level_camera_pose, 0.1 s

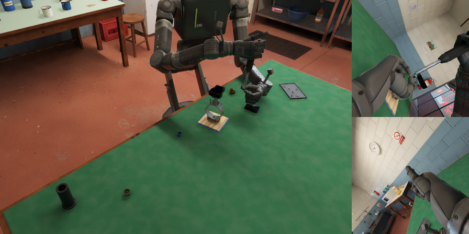R 373 458 1054, 86 -5 51, 50 -11 -86, 0, tips 65 95 80, 22 45 74, 5 41 70, -12 39 70, -29 48 74. L 312 685 1015, -93 -29 -20, -23 5 97, 1, tips 18 -35 107, 18 -59 108, 6 -44 70, -10 -41 63, -22 -40 57. Base. Camera 835, 0 64 77, 100 0 0
R593614513586495551550489414000t500500500i500500500m500500500r500500500l500500500 L578671504407471480477505597001t500500500i500500500m500500500r500500500l500500500 B500500500

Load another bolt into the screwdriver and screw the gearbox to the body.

R593614513586496551550489414000t499501500i500501498m500502497r500501497 L578671504407471480477505597003t500502500i500498500m500500503r500500502l500500502
